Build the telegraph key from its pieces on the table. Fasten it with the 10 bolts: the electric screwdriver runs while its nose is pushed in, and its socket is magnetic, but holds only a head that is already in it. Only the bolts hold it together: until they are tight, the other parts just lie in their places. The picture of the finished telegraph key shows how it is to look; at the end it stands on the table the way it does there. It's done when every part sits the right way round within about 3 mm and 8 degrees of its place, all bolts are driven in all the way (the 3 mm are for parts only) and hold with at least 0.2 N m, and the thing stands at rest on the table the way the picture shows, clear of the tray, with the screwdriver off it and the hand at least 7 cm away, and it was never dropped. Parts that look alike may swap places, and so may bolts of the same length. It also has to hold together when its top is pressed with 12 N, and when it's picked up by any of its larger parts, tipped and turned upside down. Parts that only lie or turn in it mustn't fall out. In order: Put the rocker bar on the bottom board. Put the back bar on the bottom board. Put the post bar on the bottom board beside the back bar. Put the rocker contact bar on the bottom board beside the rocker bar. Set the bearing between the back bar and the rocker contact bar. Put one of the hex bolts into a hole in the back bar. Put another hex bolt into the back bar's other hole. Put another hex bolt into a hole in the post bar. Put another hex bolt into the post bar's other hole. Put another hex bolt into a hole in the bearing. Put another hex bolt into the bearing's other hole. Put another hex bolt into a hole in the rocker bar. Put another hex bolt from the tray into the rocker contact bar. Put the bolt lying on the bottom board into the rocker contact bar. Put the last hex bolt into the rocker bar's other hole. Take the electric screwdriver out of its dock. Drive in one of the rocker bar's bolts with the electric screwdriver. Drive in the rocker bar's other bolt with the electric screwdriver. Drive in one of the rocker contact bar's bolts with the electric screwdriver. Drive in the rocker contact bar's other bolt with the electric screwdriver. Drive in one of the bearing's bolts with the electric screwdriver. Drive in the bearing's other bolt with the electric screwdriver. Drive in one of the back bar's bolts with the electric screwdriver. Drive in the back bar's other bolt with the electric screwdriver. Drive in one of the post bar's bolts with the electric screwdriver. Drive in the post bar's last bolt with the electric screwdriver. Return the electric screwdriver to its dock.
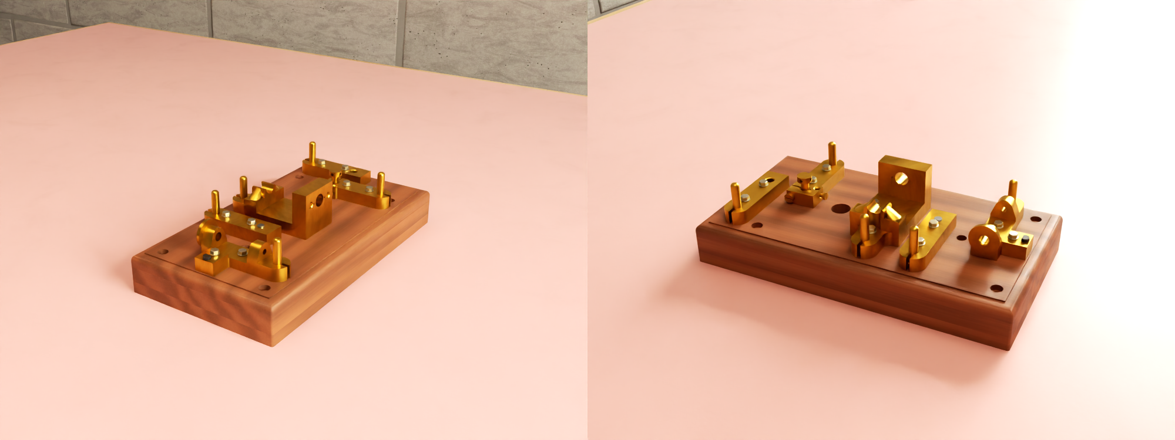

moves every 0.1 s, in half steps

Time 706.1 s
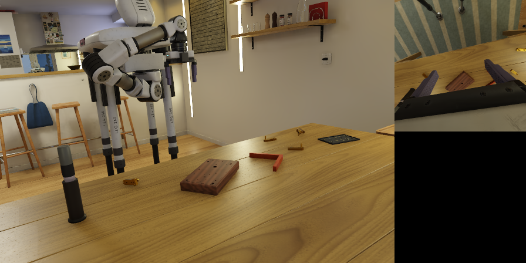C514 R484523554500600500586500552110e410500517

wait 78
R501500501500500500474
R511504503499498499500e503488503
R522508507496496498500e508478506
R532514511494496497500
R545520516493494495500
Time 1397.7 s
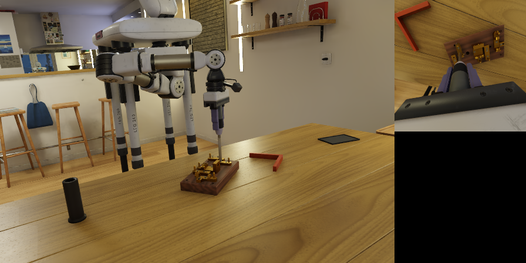C514 R515559491500600500452500412031e426501500

R495466518
R497476532
R497490535
R496498531
R495508521
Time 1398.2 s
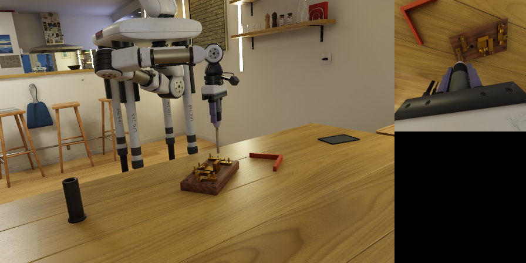C514 R514554498499600500452500412031e424497502

R498512510
R500508503
hold
hold
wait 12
R500502500
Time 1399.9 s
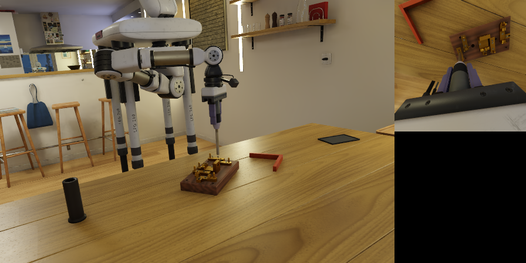C514 R514556499499600501452500412031e424498502

R499506501
R499506501
R499504499
R499504499
R500504500
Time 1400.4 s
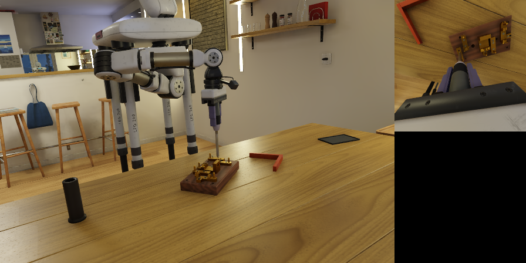C514 R514558499499600501452500412031e424499502

R500504500
R499506501
R499506501
R500508500
R500508500
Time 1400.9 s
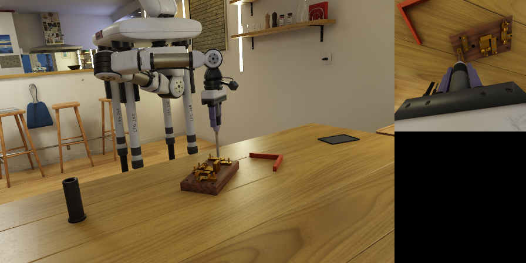C514 R514559499500600500452500412031e424499502

R503508500
R503508500
R503510500
hold
R500510500
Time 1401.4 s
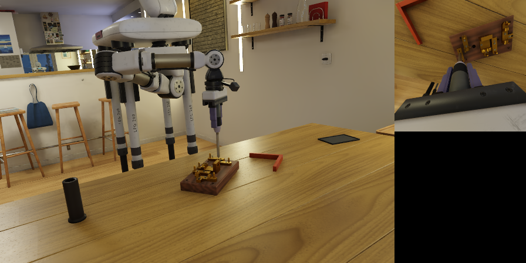C514 R515559500499600501452500412031e425499501

hold
hold
hold
R500510500
hold
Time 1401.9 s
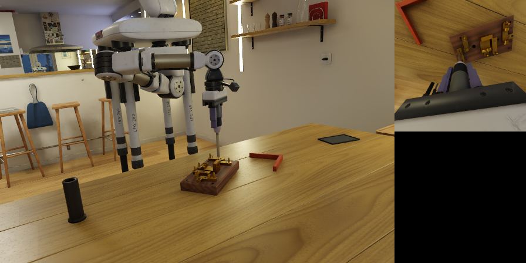C514 R514559500499600501452500412031e425499501

R499510501
hold
R500510500
hold
hold
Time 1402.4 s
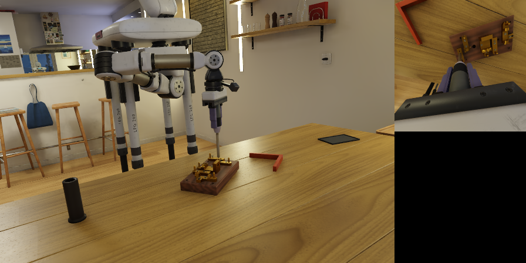C514 R514560500500600500452500412031e424499501

hold
hold
hold
hold
R500510500
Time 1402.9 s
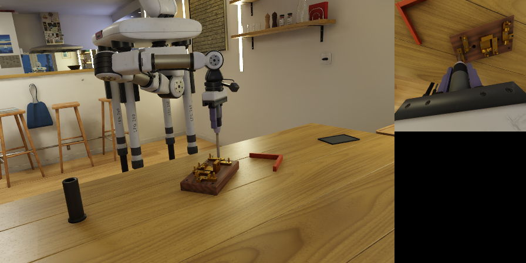C514 R514560500500600500452500412031e424499501

hold
R500510500
hold
hold
R499510501
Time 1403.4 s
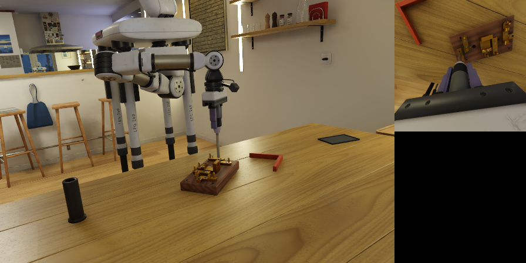C514 R514560500500600500452500412031e424499501

hold
hold
hold
hold
R500510500
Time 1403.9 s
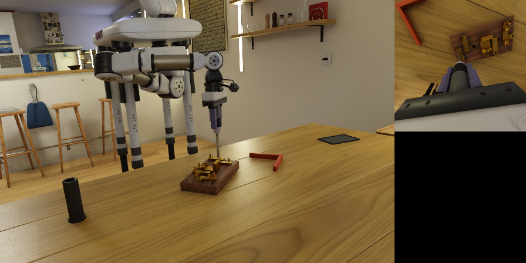C514 R514560500500600500452500412031e424500501

hold
hold
R501510501
hold
hold
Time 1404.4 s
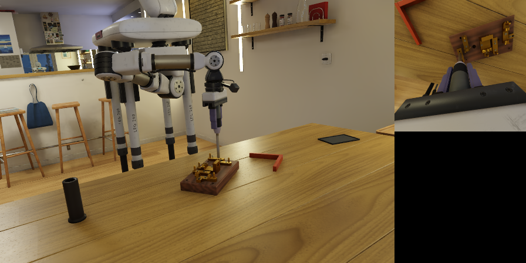C514 R514560500499600500452500412031e425499501

hold
hold
hold
R500510500
hold
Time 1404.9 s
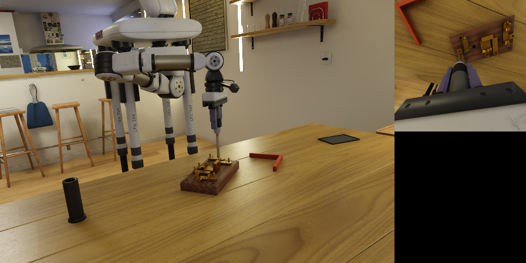C514 R514560500499600500452500412031e425499501

hold
hold
hold
R499510501
hold
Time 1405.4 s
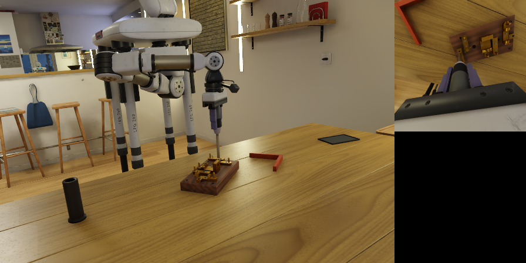C514 R514561500500600500452500412031e424500501

hold
R500510500
hold
hold
hold
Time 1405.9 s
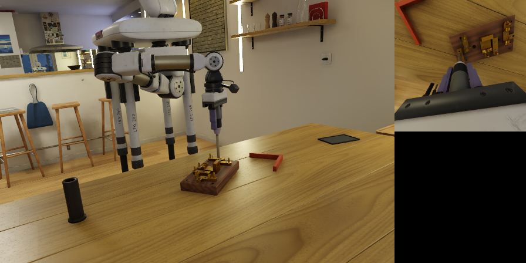C514 R514561500500600500452500412031e424500501

R500510500
hold
hold
R500510500
hold
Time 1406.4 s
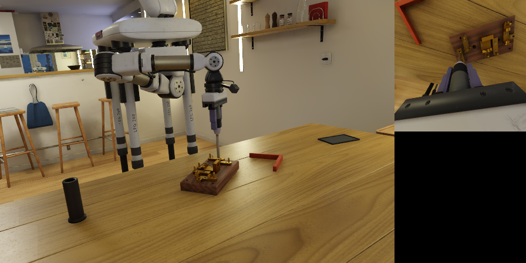C514 R514561500500600500452500412031e424500501

R500512500
hold
hold
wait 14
R500506500
R500496500
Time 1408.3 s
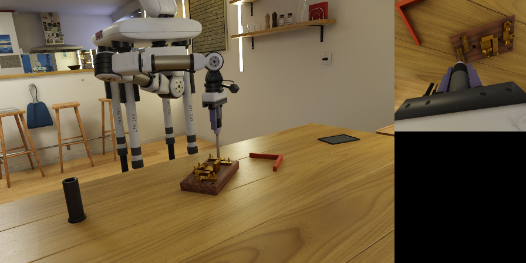C514 R514561500500600500452500412031e424500501

R500482500
R500466500
R491460505
R477474513
R472492517
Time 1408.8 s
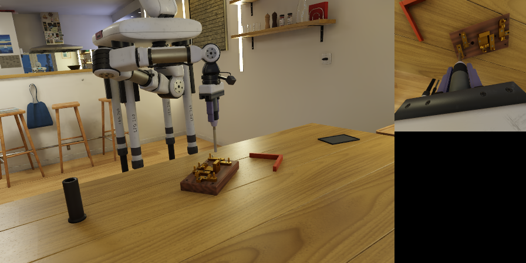C514 R511554501500600500452500412031e422497504

R478502512
R490506507
hold
hold
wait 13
R499500499
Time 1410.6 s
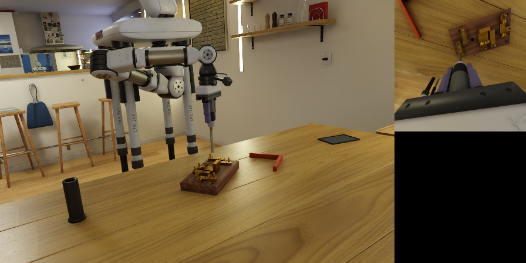C514 R509555503499600501452500412031e419497505

R497502500e497510497
R499504501
R500508500
R500508500
R499506501
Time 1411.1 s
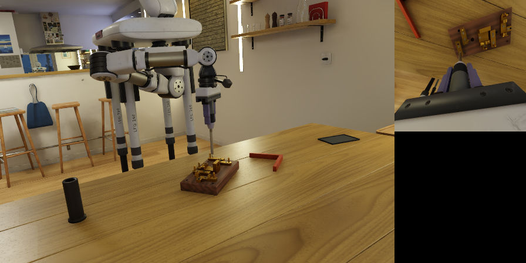C514 R509557503499600501452500412031e419499505

R499506501
hold
R500504500
R500506500
R500506500
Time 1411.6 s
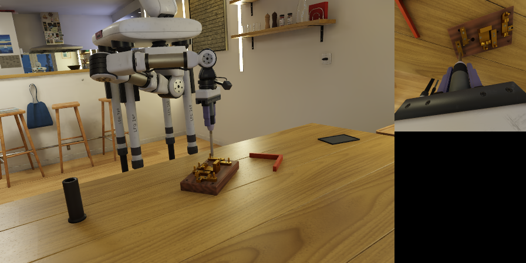C514 R509558503500600501452500412031e419500504

R500508500
R500510500
R500508500
R500508500
R500508500
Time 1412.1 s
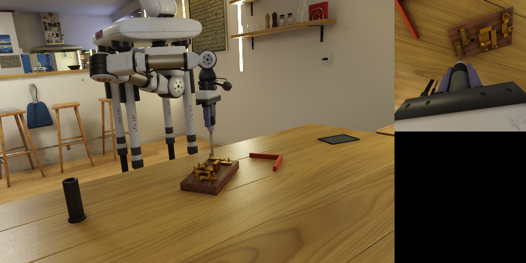C514 R509559502500600500452500412031e419500504

R500508500
R500508500
R500508500
R500508500
R500508500
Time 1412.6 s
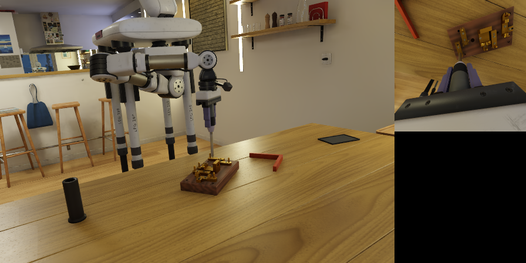C514 R509559502499600500452500412031e419500504

R499510499
R500510500
R500510500
hold
hold
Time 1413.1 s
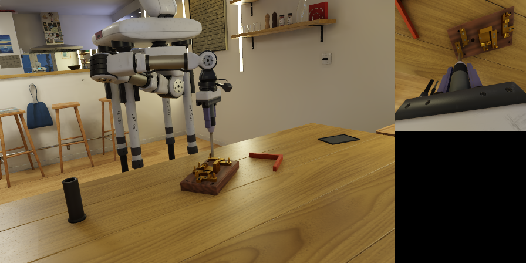C514 R509559502499600500452500412031e419500504

hold
R499510501
hold
hold
hold
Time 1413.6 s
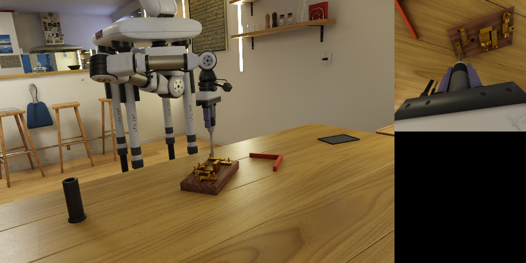C514 R509560502500600500452500412031e419501504

hold
hold
R499510499
hold
hold
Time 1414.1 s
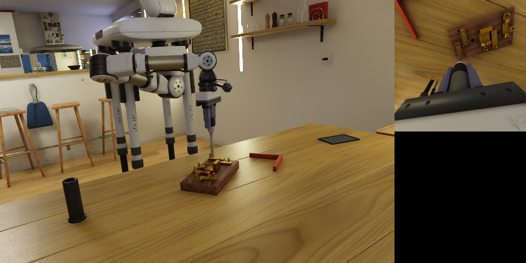C514 R509560502500600500452500412031e419501504

R500508500
hold
R500508500
hold
R500508500
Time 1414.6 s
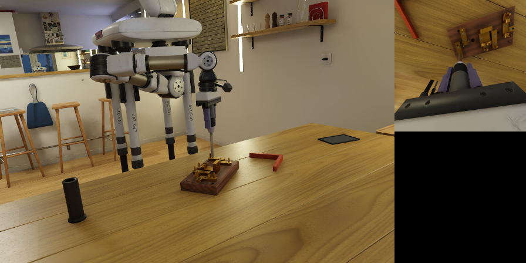C514 R509560502500600500452500412031e419501504

R500510500
hold
hold
hold
R500510500
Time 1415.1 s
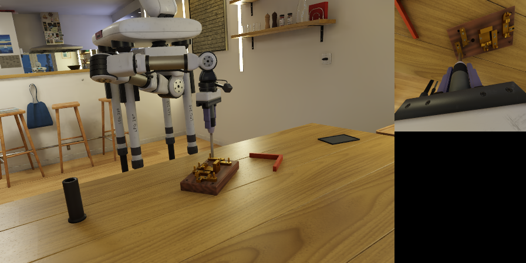C514 R509560502499600500452500412031e419501504

hold
R500510500
hold
hold
R499510499
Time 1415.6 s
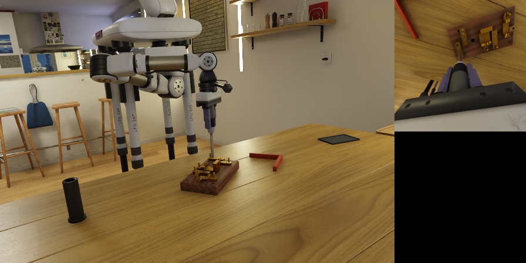C514 R509560502499600500452500412031e419501504

hold
hold
hold
hold
hold
